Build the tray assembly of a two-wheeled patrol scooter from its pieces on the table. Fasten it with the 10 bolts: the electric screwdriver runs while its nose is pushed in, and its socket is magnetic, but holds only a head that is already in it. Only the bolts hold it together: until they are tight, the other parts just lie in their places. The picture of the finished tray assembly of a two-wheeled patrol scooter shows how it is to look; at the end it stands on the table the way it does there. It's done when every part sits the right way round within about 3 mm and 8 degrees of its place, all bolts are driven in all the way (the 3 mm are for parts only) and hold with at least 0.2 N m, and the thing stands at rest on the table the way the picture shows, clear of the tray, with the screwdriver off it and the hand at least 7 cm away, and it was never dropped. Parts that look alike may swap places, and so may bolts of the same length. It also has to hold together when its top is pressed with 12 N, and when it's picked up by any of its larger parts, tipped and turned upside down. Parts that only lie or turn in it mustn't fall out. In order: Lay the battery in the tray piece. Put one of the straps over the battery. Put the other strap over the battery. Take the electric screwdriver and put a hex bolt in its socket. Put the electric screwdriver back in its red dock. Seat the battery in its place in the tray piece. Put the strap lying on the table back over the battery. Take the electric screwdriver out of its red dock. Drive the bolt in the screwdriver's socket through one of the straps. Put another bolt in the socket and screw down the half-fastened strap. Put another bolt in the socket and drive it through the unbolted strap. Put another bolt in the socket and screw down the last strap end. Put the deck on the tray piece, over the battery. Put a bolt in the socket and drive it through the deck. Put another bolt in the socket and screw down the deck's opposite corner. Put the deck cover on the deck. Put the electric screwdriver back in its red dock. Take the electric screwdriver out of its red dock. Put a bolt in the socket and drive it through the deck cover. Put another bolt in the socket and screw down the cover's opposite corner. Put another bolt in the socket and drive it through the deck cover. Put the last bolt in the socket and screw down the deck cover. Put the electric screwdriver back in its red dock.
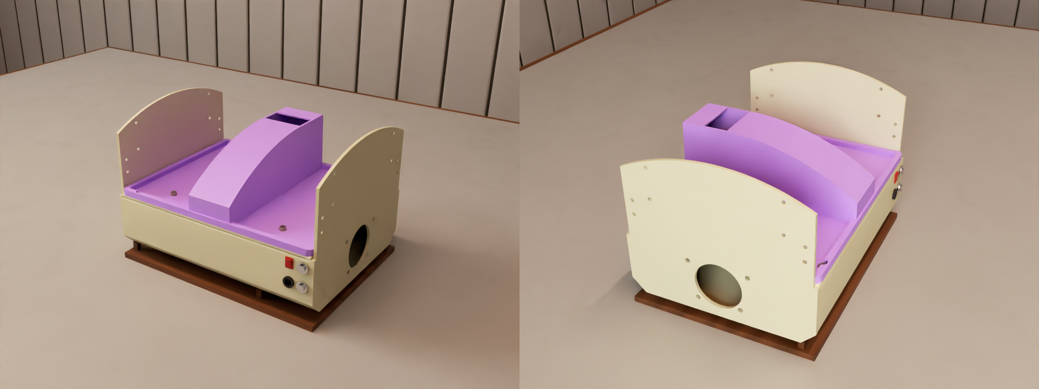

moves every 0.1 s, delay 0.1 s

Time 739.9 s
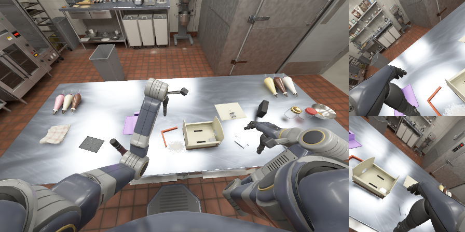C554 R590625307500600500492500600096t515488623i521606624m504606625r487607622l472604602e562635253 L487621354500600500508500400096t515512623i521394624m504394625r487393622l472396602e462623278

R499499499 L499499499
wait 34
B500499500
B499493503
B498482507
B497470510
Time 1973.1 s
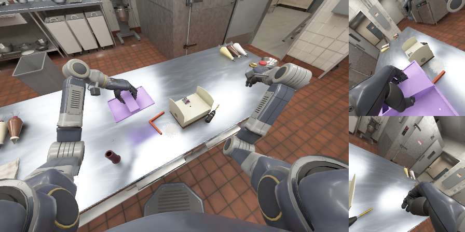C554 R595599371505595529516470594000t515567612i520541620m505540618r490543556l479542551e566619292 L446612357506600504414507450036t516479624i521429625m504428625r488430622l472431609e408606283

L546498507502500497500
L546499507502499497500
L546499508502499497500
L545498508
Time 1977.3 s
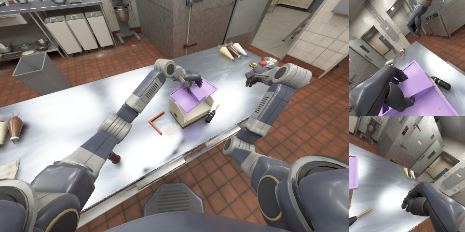C554 R595599371505595529516470594000t515567612i520541620m505540618r490543556l479542551e566619291 L528610373522597513418526449036t516479624i520429625m505428625r488430622l472431609e445598303

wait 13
L499500498501502500500
L500502498502504501500
L500509499502504502500
L500516499502503501500
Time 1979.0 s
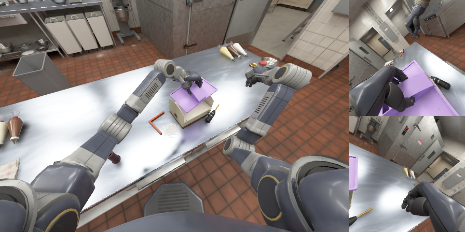C554 R595599371505595529516470594000t515567612i520541620m505540618r490543556l479542551e566619291 L528611373522597514416526452036t516479624i520429625m505428625r488430622l472431609e446598303

L500522499501502500500i500513497
L499524499
L499523499t499475493
L499523499
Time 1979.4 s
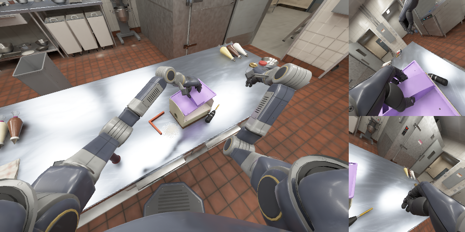C554 R595599371505595529516470594000t515567612i520541620m505540618r490543556l479542551e566619291 L528622373521597515415526455036t516479624i521429625m505428625r488430622l472431609e446603300

L499523499500500501500
L500522500500500502500t500475493
L500518500498500504500
L501513500496500506500
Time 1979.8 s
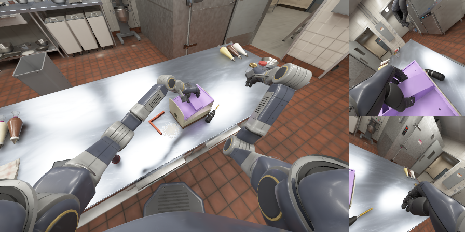C554 R595599371505595529516470594000t515567612i520541620m505540618r490543556l479542551e566619291 L528632374519597514414523454036t515479624i521429625m505428625r488430622l472431609e448604299

L502509501496500507500
L503509501496500508500
L503509501496500508500
L503508501496500507500
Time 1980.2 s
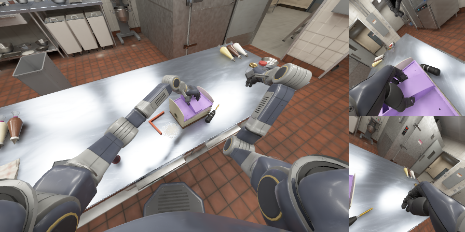C554 R595599371505595529516470594000t515567612i520541620m505540618r490543556l479542551e566619291 L529637375508599507412510453036t515479624i521429625m505428624r488430622l472431609e454599302

L502506501497500506500
L501504500498500504500
L500501499499500502500
hold
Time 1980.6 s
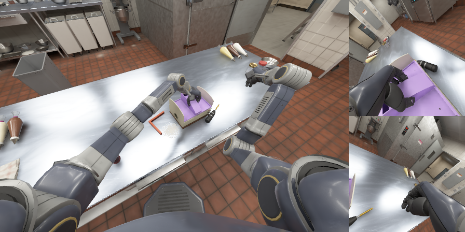C554 R595599371505595529516470594000t515567612i520541620m505540618r490543556l479542551e566619291 L530641375500600502412501453036t516479624i521429625m505428624r488430621l472431609e458595303

L499499499500500500500r500502500
hold
hold
Lr500503499
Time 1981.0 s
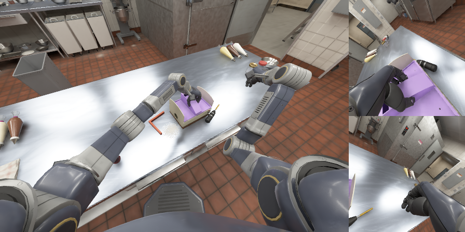C554 R595599371505595529516470594000t515567612i520541620m505540618r490543556l479542551e566619291 L530641375500600501412500453036t516479624i521429625m505428624r487430622l472431609e458595304

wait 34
L499498498
L500499497499500501500m500508497
L500501497
L500501497
L499502497
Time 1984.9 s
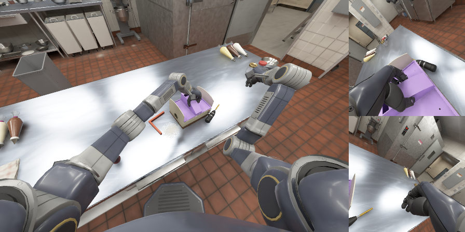C554 R595599371505595529516470594000t515567612i520541620m505540618r490543556l479542551e566619291 L530641375499600500412499453036t515479624i521429625m504428624r487430622l472431609e459594304

L499503498r501503500
L499503498
Lt500474492
hold
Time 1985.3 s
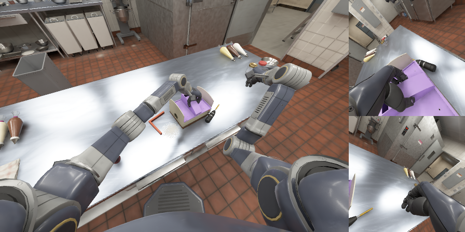C554 R595599371505595529516470594000t515567612i520541620m505540618r490543556l479542551e566619292 L530642375499600501412499453036t515479624i521429625m504428624r488430622l472431609e459595304

hold
Lm500508498r500504499
hold
hold
hold
hold
hold
hold
hold
hold
hold
hold
Lt501474493
hold
hold
hold
hold
hold
hold
Ll499501500
hold
hold
hold
Ll501500500
hold
hold
Ll500501500
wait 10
L498502498
L498501499499500499500
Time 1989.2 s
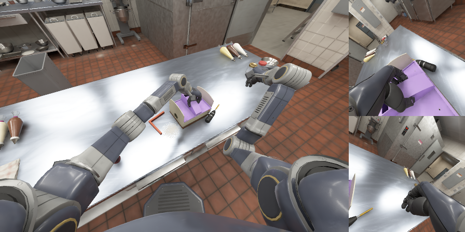C554 R595599371505595529516470594000t515567612i520541620m505540618r490543556l479542551e566619292 L530642375499600501412499453036t515479624i521429625m504428625r488430622l472431609e459595304

L497500500498499498500
L497501500
L498502500
L499503499
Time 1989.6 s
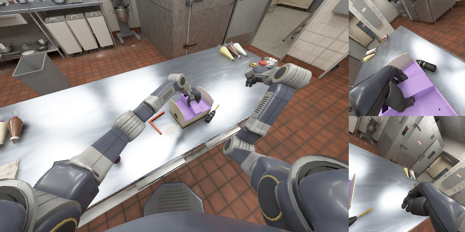C554 R595599371505595529516470594000t515567612i520541620m505540618r490543556l479542551e566619291 L530642375501600499412500452036t515479624i521429625m504429625r488430622l472431609e459594304

hold
L498504499
hold
hold
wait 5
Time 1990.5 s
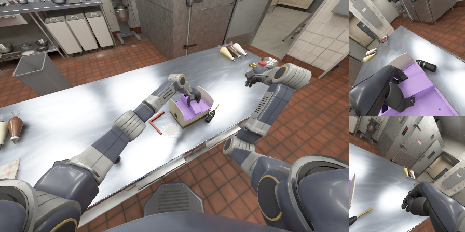C554 R595599371505595529516470594000t515567612i520541620m505540618r490543556l479542551e566619292 L530642375501600499412500452036t515479624i521429625m504429625r488430622l472431609e459594304

hold
hold
hold
hold
Ll499501500
hold
hold
Ll500501500
hold
hold
hold
hold
hold
hold
hold
Ll501501500
hold
hold
Ll500501500
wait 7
Lt502474492
hold
hold
Lt501474493
hold
hold
Lt500487498i500506499m500504499r500502500
Lt500500499i500501500m500501500r500501500l500500501
Lt500501500i500498500m500498500r500498500l500498500
Lt500502500i500497500m500497500r500497500l500497500
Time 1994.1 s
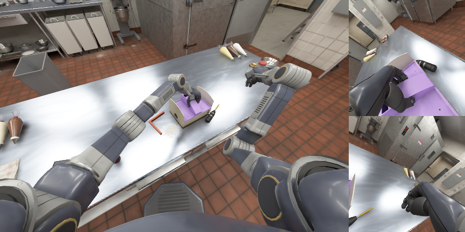C554 R595599371505595529516470594000t515567612i520541620m505540618r490543556l479542551e566619292 L530642375501600499412500452038t516481624i521428625m504429625r488430622l472430610e459595304

Lt500503500i500496500m500496500r500496500l500496499
Lt500507500i500493500m500492500r500493500l500488500
Lt500515500i500485499m500485500r500486500l500482499
Lt500511501i500487500r500486500
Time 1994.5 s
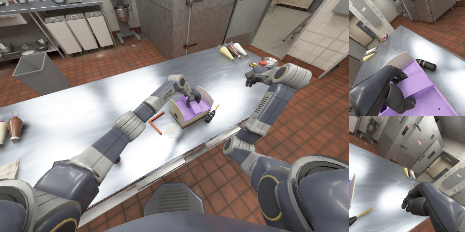C554 R595599371505595529516470594000t515567612i520541620m505540618r490543556l479542551e566619291 L530643375500600499412500452051t515487624i521421626m504421625r488423622l472420610e459595303

Lt500506500i500493500m500493500r500490499
hold
Ll500499500
Ll500499500
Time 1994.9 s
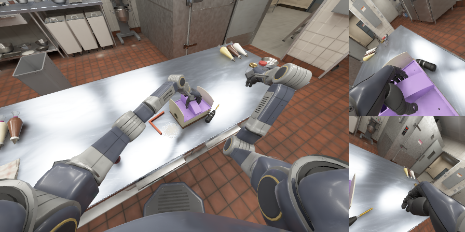C554 R595599371505595529516470594000t515567612i520541620m505540618r490543556l479542551e566619291 L530643375501600499412500452070t515496624i521411625m504411625r488410621l472410609e459595303

hold
hold
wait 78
L499498498
L499495499
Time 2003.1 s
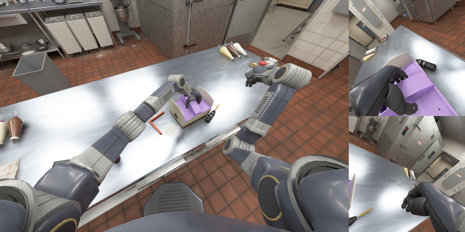C554 R595599371505595529516470594000t515567612i520541620m505540618r490543556l479542551e566619291 L530643375501600499412500452069t515496624i521411625m504411625r487410621l472409609e459595303

L499491499
L499484498
L499478498
L499472498e498487506
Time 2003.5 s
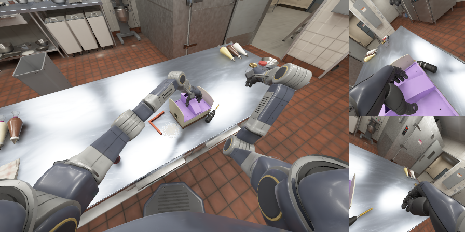C554 R595599371505595529516470594000t515567612i520541620m505540618r490543556l479542551e566619291 L530637375501600499412500452069t515496624i521411625m504411625r487410621l472409609e458593304

L500469499
L500472499
L499479499
L499488499
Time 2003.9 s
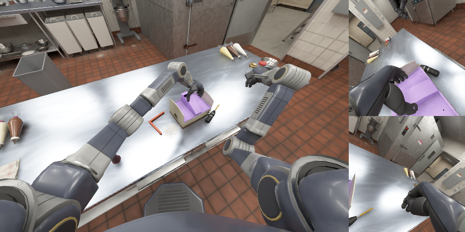C554 R595600371505595529516470594000t515567612i520541620m505540618r490543556l479542551e566619291 L530626375501600499412500452069t515496624i521411625m504411625r488410621l472409609e458589306

hold
L499499498
hold
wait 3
B503495500
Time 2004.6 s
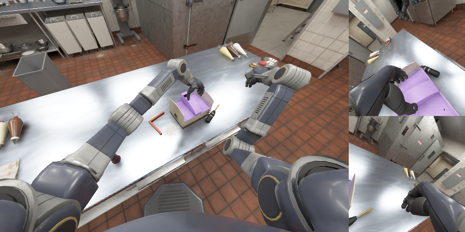C554 R595600371505595529516470594000t515567612i520541620m505540618r490543556l479542551e566619291 L530625375501600499412500452069t515496624i521411625m504411625r488410621l472409609e458588307

B508483499
B513470499
B518459499
B522452498
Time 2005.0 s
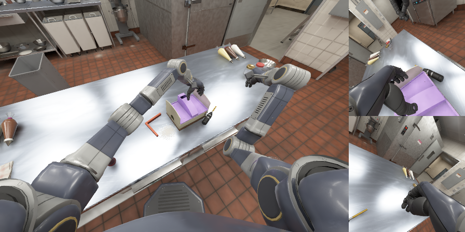C554 R596600371505595529516470594000t515567612i520541620m505540618r490543556l479542551e567619292 L531624376501600499412500452069t515496624i521411625m504411625r488410621l472409609e460588307

B524449497
B523450498
B520456499
B516465499
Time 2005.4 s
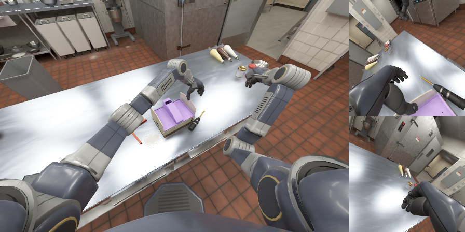C554 R595600370504596529516470594000t515567612i520541620m505540618r490543556l479542551e564619290 L530625375500600499412500452069t515496624i521411625m504411625r488410621l472409609e456588306

B511476499
B505488499
hold
hold
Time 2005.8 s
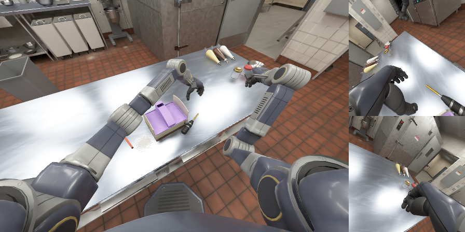C554 R594600370505595529516470594000t515567612i520541620m505540618r490543556l479542551e564619290 L529625375500600499412500452069t515496624i521411625m504411625r488410621l472409609e456589306

hold
hold
hold
hold
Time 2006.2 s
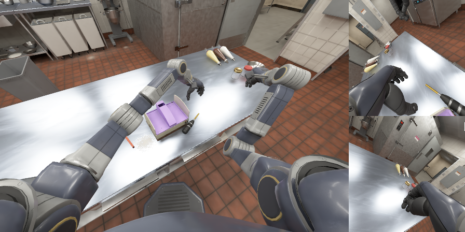C554 R595600371505595529516470594000t515567612i520541620m505540618r490543556l479542551e566619291 L530625375501600499412500452069t515496624i521411625m504411625r488410621l472409609e458588306

hold
hold
hold
hold
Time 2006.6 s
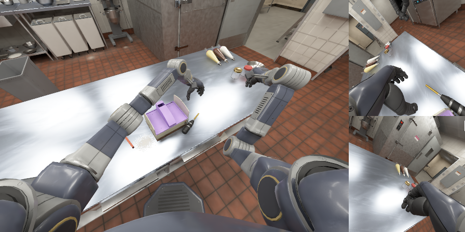C554 R595600371505595529516470594000t515567612i520541620m505540618r490543556l479542551e566619291 L530625375501600499412500452069t515496624i521411625m504411625r488410621l472409609e458588307

hold
hold
hold
hold
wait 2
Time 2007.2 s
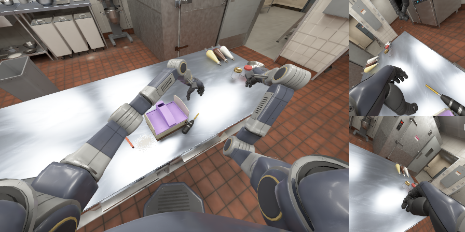C554 R595600371505595529516470594000t515567612i520541620m505540618r490543556l479542551e566619291 L530625375501600499412500452069t515496624i521411625m504411625r488410621l472409609e458588307

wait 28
L497499499
L489499500500496500500
L478500501500492500500
L465501502500488500500
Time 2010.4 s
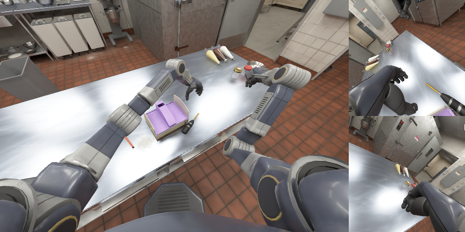C554 R595600371505595529516470594000t515567612i520541620m505540618r490543556l479542551e565619291 L525625376500600499415500447069t515496624i521411625m504411625r488410621l472409609e453590306

L456502502500485500500
L453501502500484500500
L453500503500484500500
L454501502500484500500
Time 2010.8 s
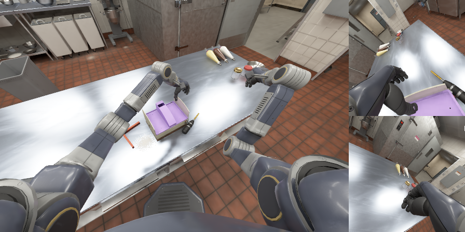C554 R595600371505595529516470594000t515567612i520541620m505540618r490543556l479542551e566619291 L506625377501600500431500428069t515496624i521411625m504411625r488410621l472409609e440598302

L455503501500484500500e474511489
L455502500500484500500
L455501500500484501500
L457501501500484501500
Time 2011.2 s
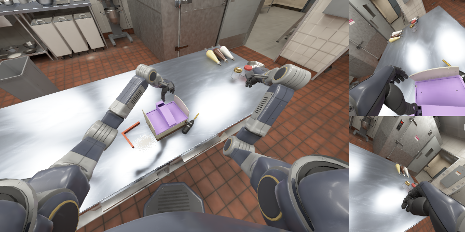C554 R595600371505595529516470594000t515567612i520541620m505540618r490543556l479542551e566619291 L486627378501600500451500413069t515496624i521411625m504411625r488410621l472409609e430604296

L458502502500484500500
L456503502499484500500
L455502503500484501500
L455501503500484501500e485502492
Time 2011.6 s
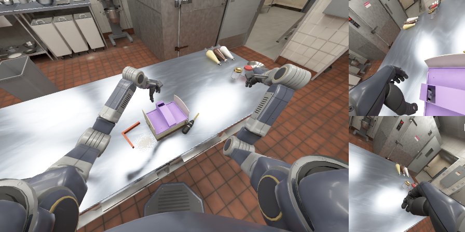C554 R595600371505595529516470594000t515567612i520541620m505540618r490543556l479542551e566619291 L466628379501600500474500403069t515496624i521411625m504411625r488410621l472409609e423607291

L455501502500484500500
L455502501500484500500
L457503500500485501500
L465502499500487501500
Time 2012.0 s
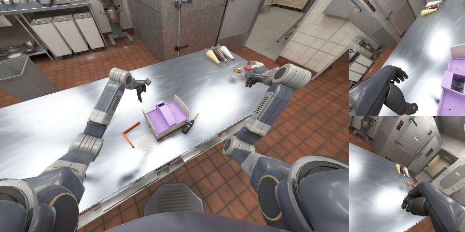C554 R595600371505595529516470594000t515567612i520541620m505540618r490543556l479542551e566619291 L446629380501600500499500400069t515496624i521411625m504411625r488410621l472409609e418609287

L474500499500490500500
L486500499
L496500499
L500499499500500501500
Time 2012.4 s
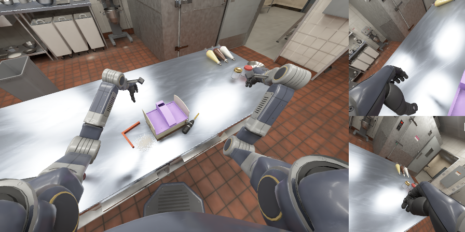C554 R595600371505595529516470594000t515567612i520541620m505540618r490543556l479542551e566619291 L439629380501600500508500400069t515496624i521411625m504411625r488410621l472409609e417609286

hold
hold
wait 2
R498501499500499500500t504505497i499496498m500499499
R492508498499495500500i499495497m500498499
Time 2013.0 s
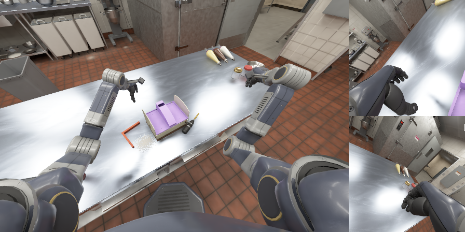C554 R595600371505595529516470594000t515567612i520541620m505540618r490543556l479542551e566619291 L439629380500600500508500400069t515496624i521411625m504411625r488410621l472409609e417609286

R484515498497490500500t504504497
R475522498496486500500t502494504i501501500m500505503r500499503l500499502
R470527498496483501500t500477510i503512504m501514506r500498507l500499504
R468528497496482500500t499469513i503519506m501520508r500499507l500498507
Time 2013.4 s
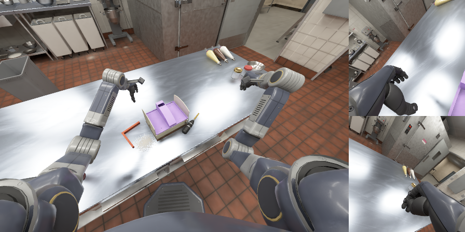C554 R586608370500597525499475597000t516567612i521542620m505540618r490542557l479541552e564623287 L439629380500600500508500400069t515496624i521411625m504411625r488410621l472409609e417609286

R468527496495483500500t499468513i503517506m501518507r500499506l500498506
R468528497495483500500t498465513i502517505m501521508r500499505
R469528498495482499500t498467513i503516505m501518508r500499503
R469528499496482498500t498462514i502520505m501520508l500500501
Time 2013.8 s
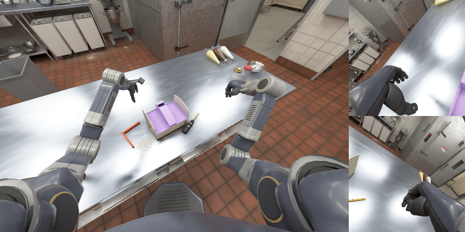C554 R572621369495598517473482595000t517567610i521544620m505541616r490541566l479539559e562626283 L439629380500600500508500400069t515496624i521411625m504411625r488410621l472409609e417609286

R469528500496482498500t498466514i503518505m501519508
R468528500496482498500t499464514i503517505m501524509
R468527499496482498500t498466514i503518506m501522510
R468527499496483498500t498457514i503521506m501528510
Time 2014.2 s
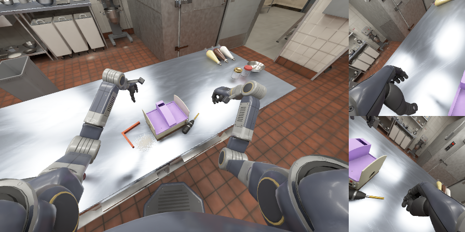C554 R558634369495599509447490584000t517567610i521545619m505542615r490540566l479539560e560627282 L439629380500600500508500400069t515496624i521411625m504411625r488410621l472409609e417609286

R468527499496483498500t498466514i502519506m501520509
R467528498497482497500t498460514i503525506m501530510
R468526498497483497500t499461515i503523506
R474520498498487497500
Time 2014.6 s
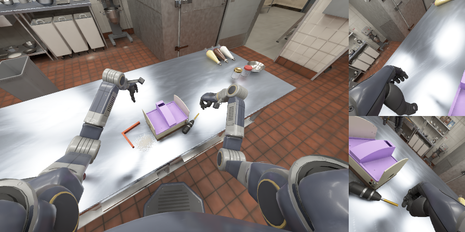C554 R543647368498600502426497567000t517566609i521545619m505548617r490540566l479539560e558626283 L439629380500600500508500400069t515496624i521411625m504411625r488410621l472409609e417609286

R482513499499491498500t500465512i503521505m501515503
R492506499t500478504i500512502
R498501499500499500500
hold
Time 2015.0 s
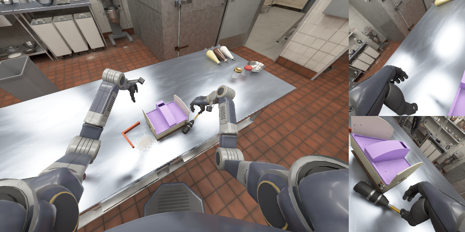C554 R537652368500600500419500558032t515524624i524571625m506573625r490540566l479539560e557626283 L439629380500600500508500400069t515496624i521411625m504411625r488410621l472409609e417609286

hold
hold
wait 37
R501502499
R502507499
